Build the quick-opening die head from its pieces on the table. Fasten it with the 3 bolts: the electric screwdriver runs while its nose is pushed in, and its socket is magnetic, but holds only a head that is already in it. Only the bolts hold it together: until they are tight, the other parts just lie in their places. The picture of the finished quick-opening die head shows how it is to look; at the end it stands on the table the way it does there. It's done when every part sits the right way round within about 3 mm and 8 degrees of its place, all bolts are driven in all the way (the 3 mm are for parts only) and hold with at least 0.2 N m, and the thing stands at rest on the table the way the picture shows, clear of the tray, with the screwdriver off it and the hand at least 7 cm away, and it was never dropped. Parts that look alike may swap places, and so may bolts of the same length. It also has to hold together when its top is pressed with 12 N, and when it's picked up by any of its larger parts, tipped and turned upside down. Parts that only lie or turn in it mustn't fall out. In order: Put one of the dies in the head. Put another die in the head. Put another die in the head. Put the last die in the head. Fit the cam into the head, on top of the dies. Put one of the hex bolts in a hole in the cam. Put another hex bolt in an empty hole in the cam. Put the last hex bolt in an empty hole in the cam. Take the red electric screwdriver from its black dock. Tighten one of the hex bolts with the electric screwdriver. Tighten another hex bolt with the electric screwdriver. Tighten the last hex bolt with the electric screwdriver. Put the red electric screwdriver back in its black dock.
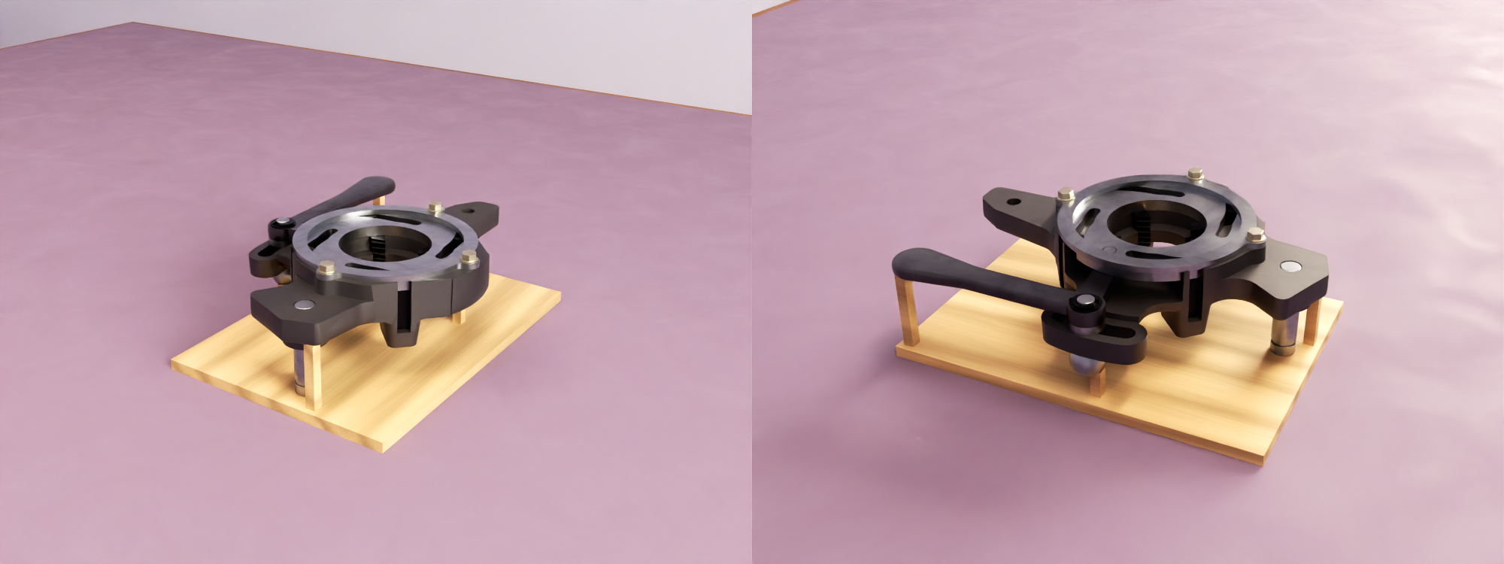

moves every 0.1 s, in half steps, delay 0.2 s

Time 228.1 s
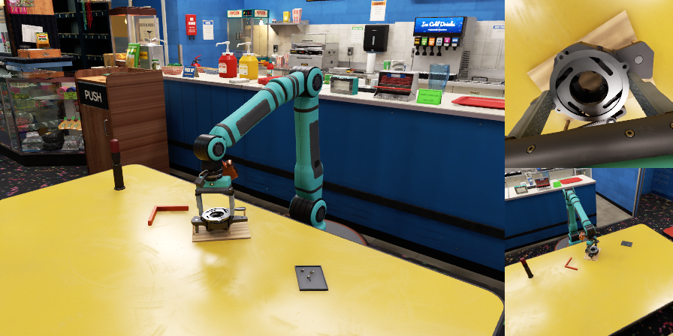C519 R469650558508600494402508516098

R502502501499486497500
hold
R500502500499500497500
R500502500499510497500
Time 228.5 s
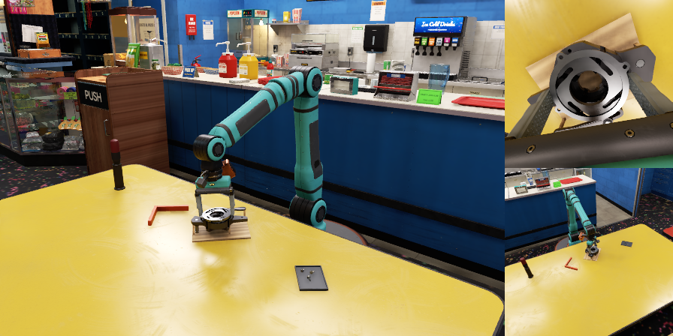C519 R469650558508600495401508508098

R500500500499518497500
R502500501498524499500
R501502503498528499500
R501502503500528500500
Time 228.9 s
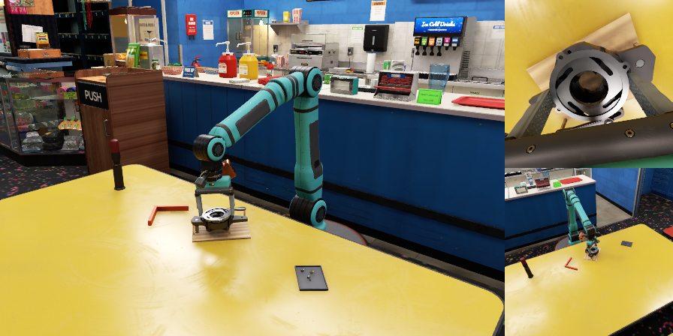C519 R469650557508600495401509512098

R501500503501524498500
R501500503501518498500
R501500503498510499500
R502502501496504505500
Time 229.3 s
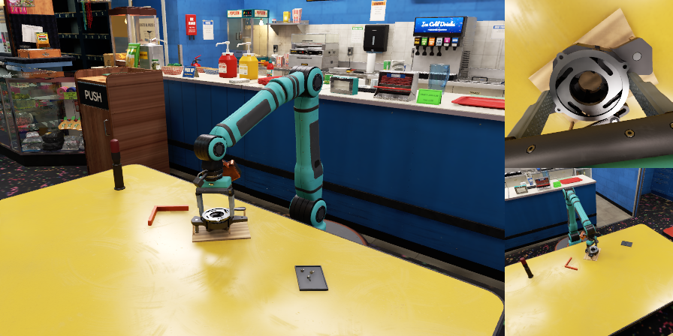C519 R469650557507600494404508525098

R502502501497500507500
R503502499497498507500
R504500502500496506500
R504500502
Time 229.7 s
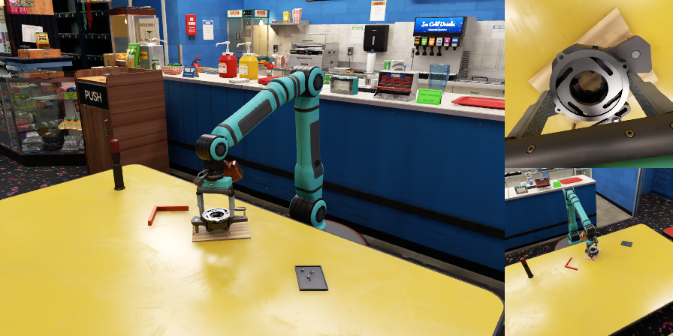C519 R469651557504600493404506528098

R503502503501500503500
R501502503502502501500
R501502503503504499500
R499502502503504499500
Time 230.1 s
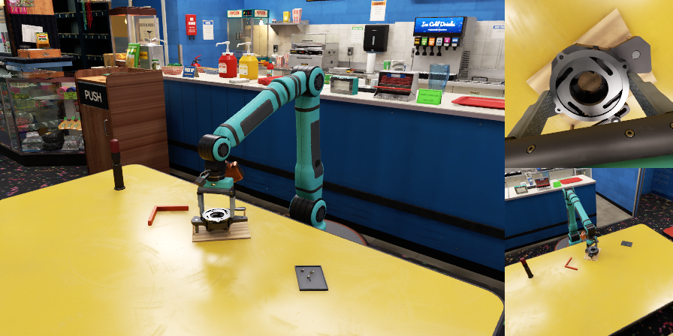C519 R469651558502600493404503527098

R500502500503502499500
hold
R502504501
hold
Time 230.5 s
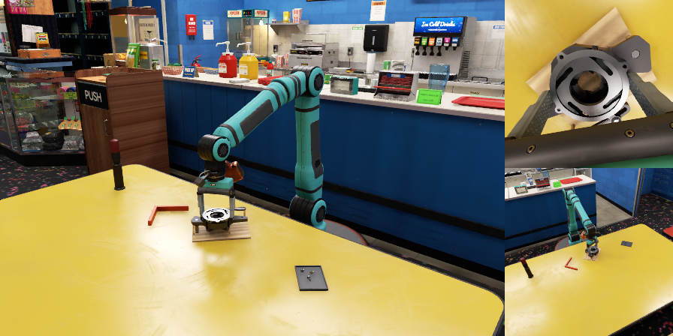C519 R469651557502600494404504528098

hold
hold
hold
hold
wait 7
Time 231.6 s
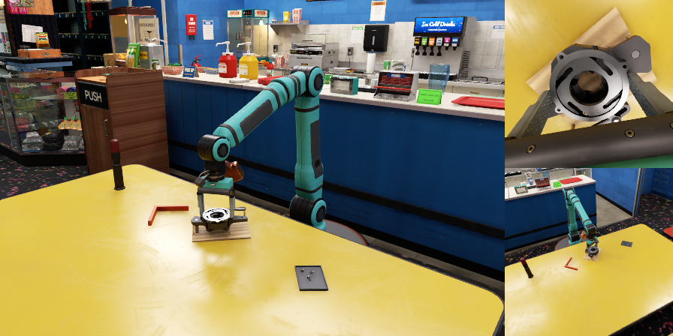C519 R469651557502600495404504528098

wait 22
R501502503
R501500503
R501496503
R501494503
R501492503
R503490503
R504486502498506499500
R504486502495512496500
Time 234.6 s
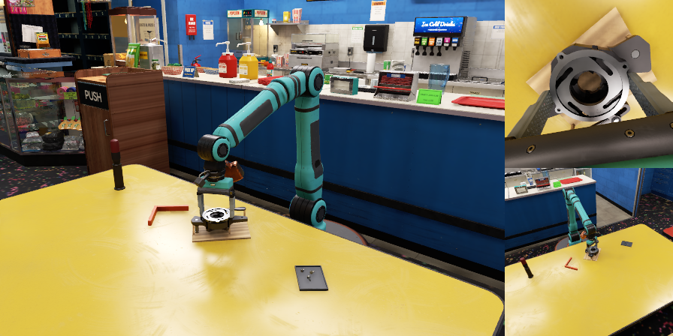C519 R469651558502600495404504528098

R502488501492518492500
R502492501492520492500
hold
R503496499497508497500
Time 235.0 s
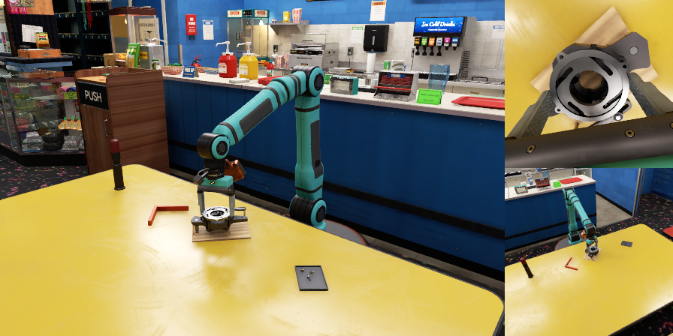C519 R469649558504600492406507534098

hold
R502496501
hold
hold
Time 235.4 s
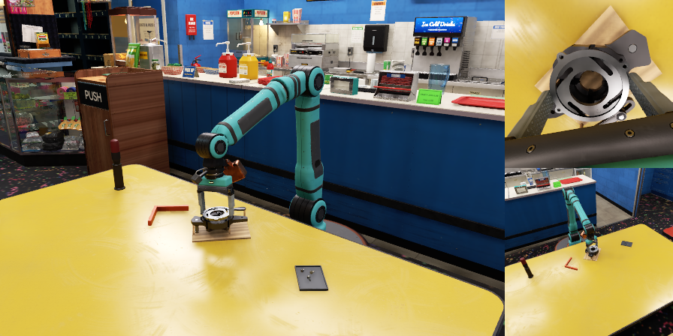C519 R470649557506599490408509538098

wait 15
R502496501500502500500
R502498501
R502502501
R502506501
R502508501
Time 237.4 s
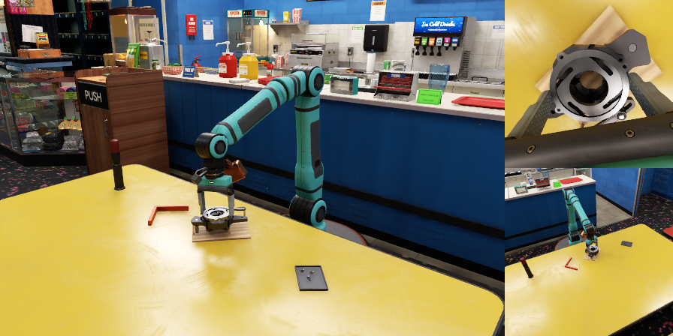C519 R470649557506599490408509539098

R500508500
R500506500500498500500
R500506500501496498500
R500504500502494496500
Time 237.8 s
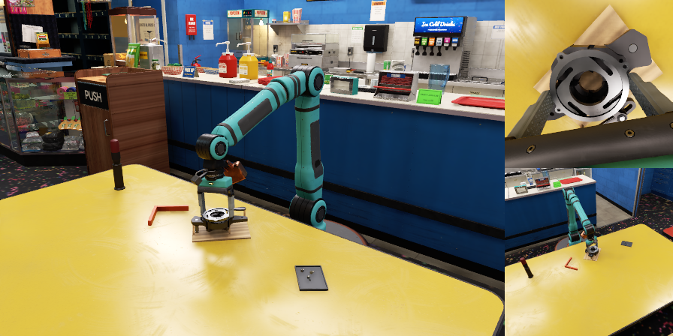C519 R469650557505599491408508539098

R500504500502490496500
R500504500502488496500
R502504501499486497500
R502504501499486497500
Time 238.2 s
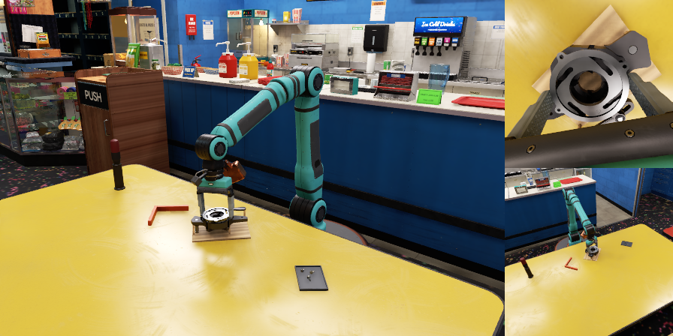C519 R469650557506600492407508536098

R500504500499486497500
R501504498498488499500
R501504498498494506500
R503504499497496507500
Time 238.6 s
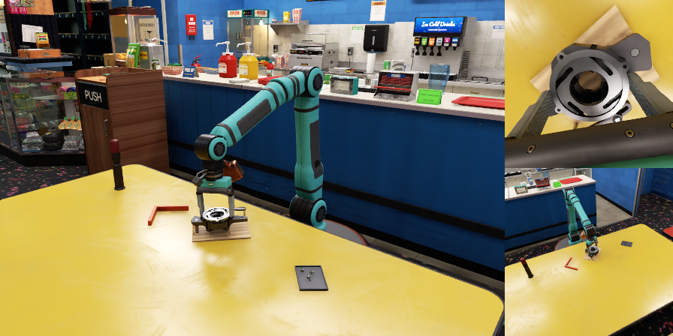C519 R469650558507600494405508530098

R503504499497498507500
R504502500498498504500
R504500502499498502500
R504500502501500503500
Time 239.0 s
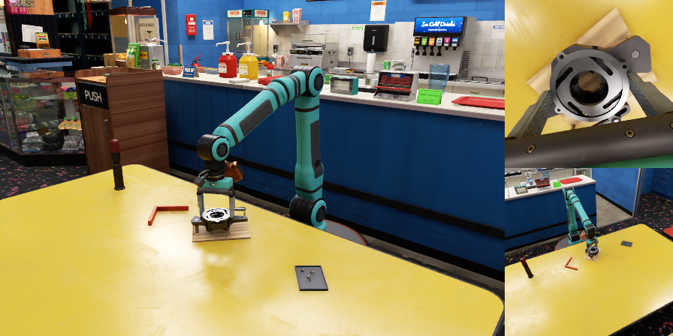C519 R469651557503600493404504528098

R501502503502502501500
R501502503502504501500
R499504502
R500504500502502501500
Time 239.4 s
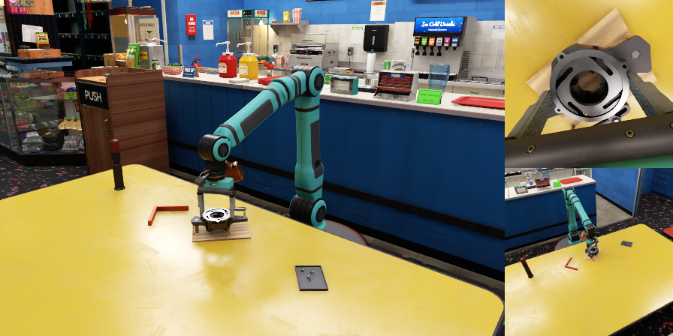C519 R469651557502600493404504528098

R502504501502500501500
hold
R502502501
R502502501502500501500
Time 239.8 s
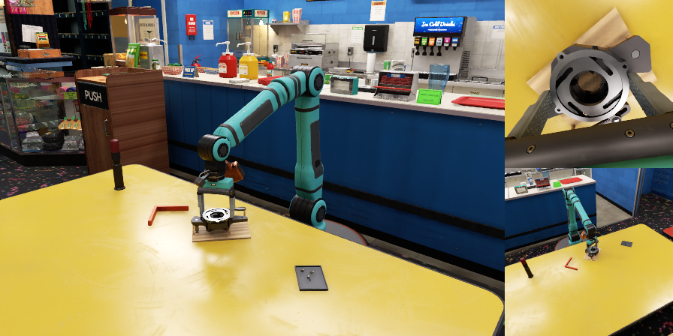C519 R469651557502600494404504528098

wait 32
R502500501
hold
R502496501
R502494501
R502492501
R502490501499500502500
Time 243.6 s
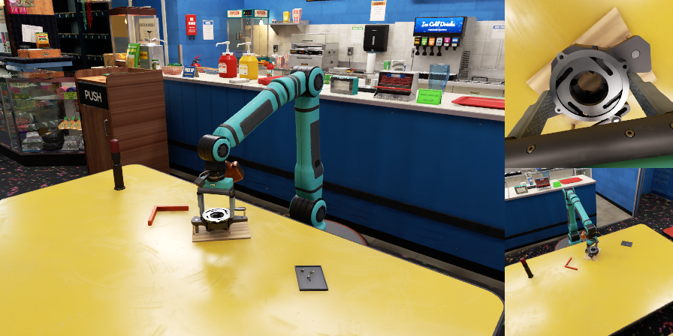C519 R469651557502600495404503528098

R502488501496498505500
R500486500494496508500
R499488502493496512500
R499492502493496512500
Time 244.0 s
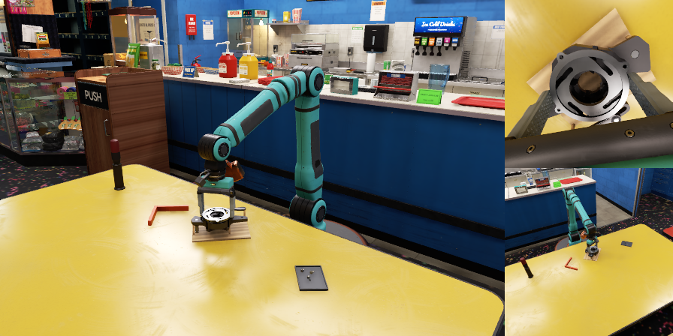C519 R469650557501600494404502528098

R501494503494498510500
hold
hold
hold
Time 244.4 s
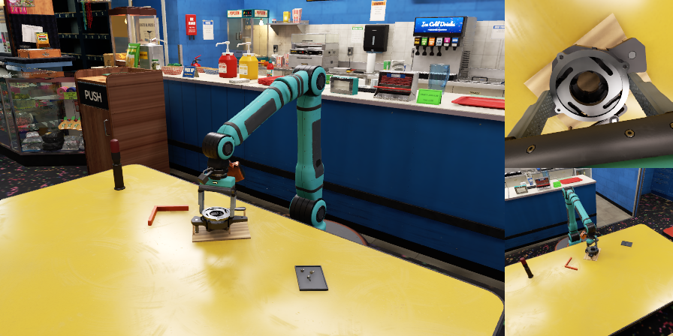C519 R469649557495599491403498526098

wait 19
R500496500501500498500
hold
R500500500
R502504501498500499500
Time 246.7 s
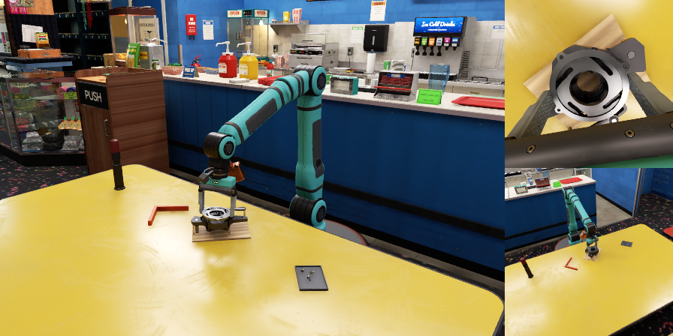C519 R469649557495599491403497526098

R502508501
R504508502498498499500
R504506502498496499500
R504506500498492499500
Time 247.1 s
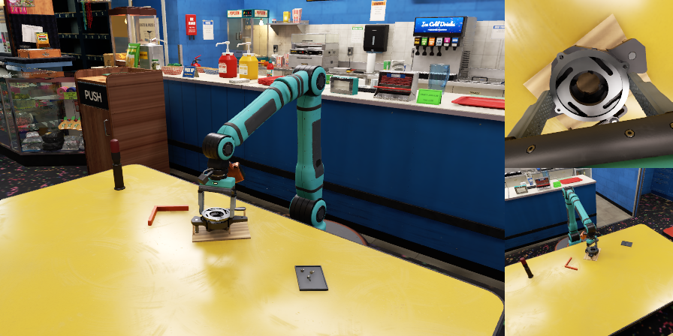C519 R469650557495599490403498526098

R504506500497490501500
R504504502497488501500
R503504503499486502500
R503504503499484502500
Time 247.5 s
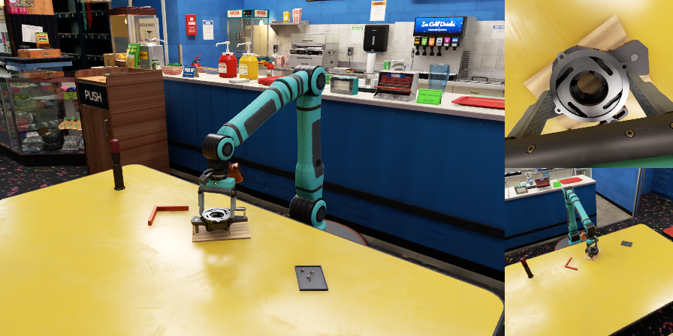C519 R469651557496599489403499523098

R501504503499484502500
R502502501497484501500
R502502501497484501500
R502502501499484502500
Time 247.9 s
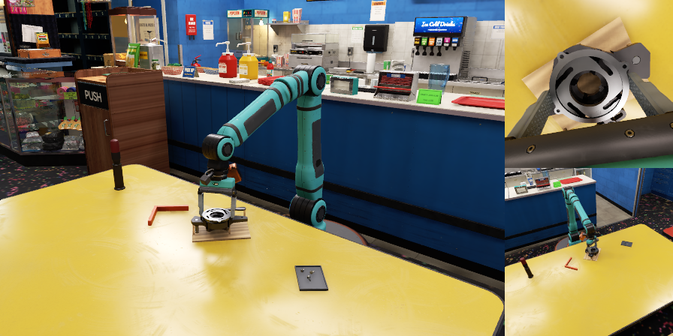C519 R469651557497599488401499515098

R502504501499488502500
hold
R502502501499502502500
R502502501499512502500
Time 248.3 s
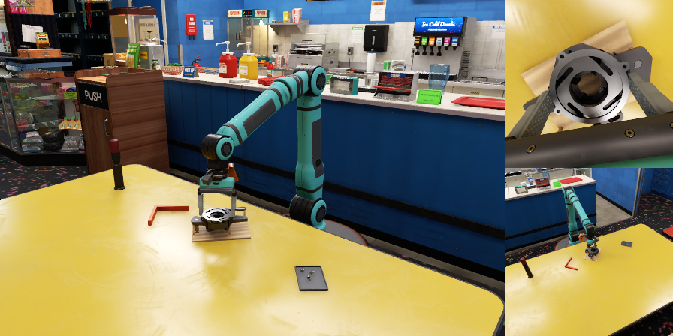C519 R469651557498599487400499509098

R502502501499520502500
R502502501499524502500
R502502501499526502500
R500500500501526503500
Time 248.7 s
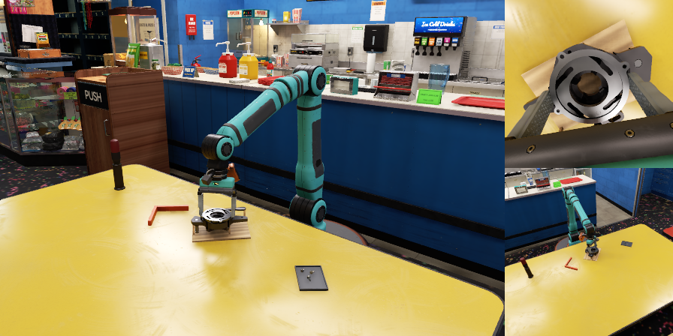C519 R469651557497599487401499512098

R502502501501522503500
R501502498502516501500
R500502500503510499500
R500502500506504496500
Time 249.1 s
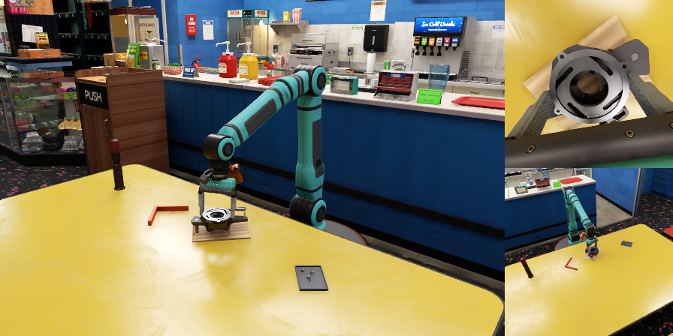C519 R469651557496599488403499525098

R499502502509498495500
R499502502508496492500
R499500502508496492500
R500502500
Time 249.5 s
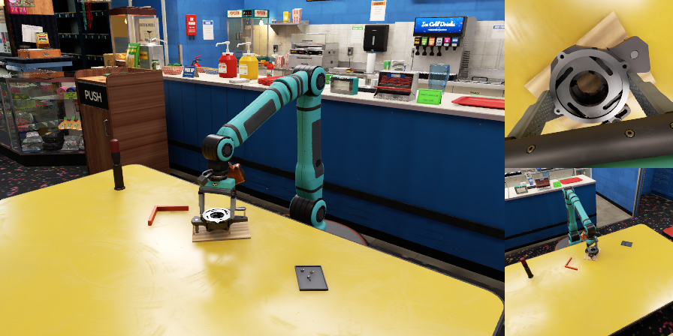C519 R469651557497600490404500528098

R500502500503500493500
R501502498502502494500
R500502500502502494500
R502502501503502497500
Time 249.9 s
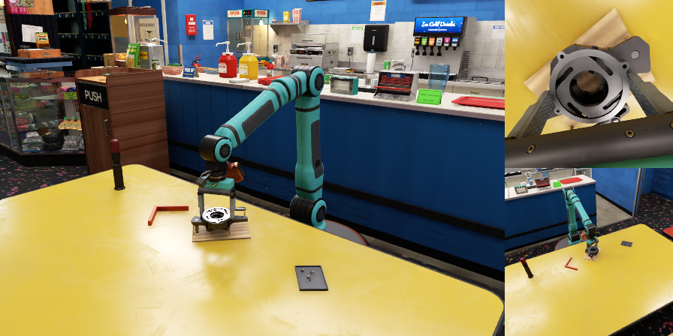C519 R469651557500600495404501527098

hold
R501504503501500498500
hold
R500502500
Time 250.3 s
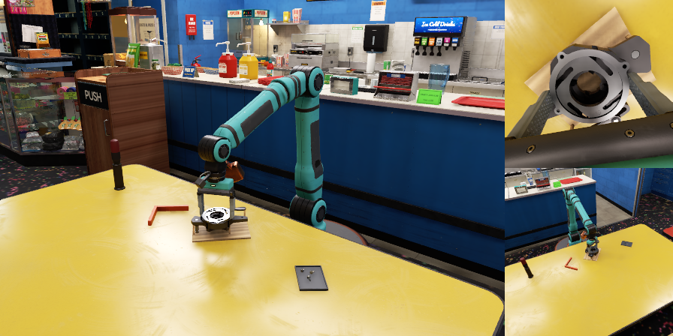C519 R469651557501600497404502528098

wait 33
R500500500
hold
R500496500
R500494500
R500492500
R500490500
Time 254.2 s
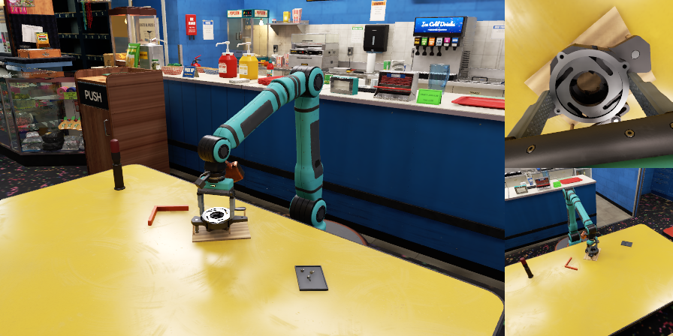C519 R469651557501600497404502528098

R499488502494504504500
R499486502487510510500
R497486501483516515500
R497488501482520518500
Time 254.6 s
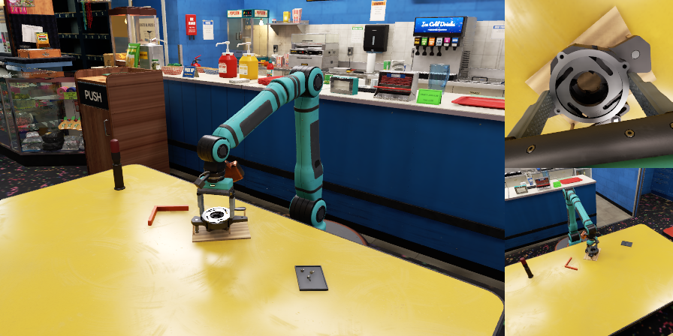C519 R469651557502600497404503528098

R499490502486516514500
hold
hold
R502496501
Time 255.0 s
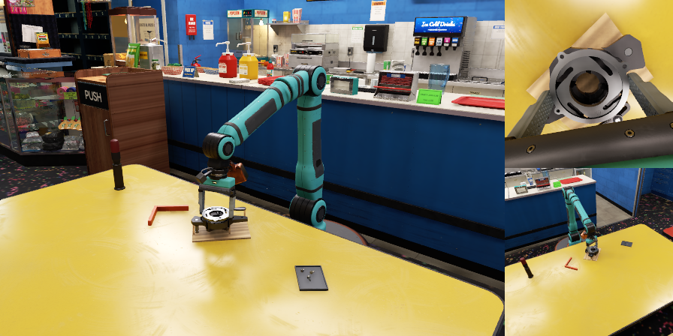C519 R469650557493599488407498537098

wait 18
R502496501499500502500
R502498501497500503500
R502500501
R502504501497500503500
